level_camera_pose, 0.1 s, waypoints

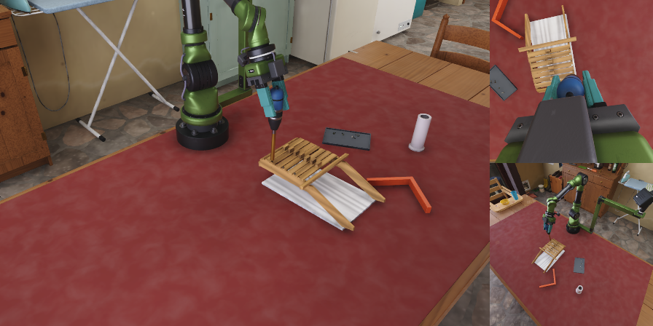R 82 524 970, 28 91 -31, -69 -2 -72, 40. Camera 771, 0 58 82, 100 -1 0
R521631493528591469431498428040

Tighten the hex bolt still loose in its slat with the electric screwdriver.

R521629492528591470431497428030
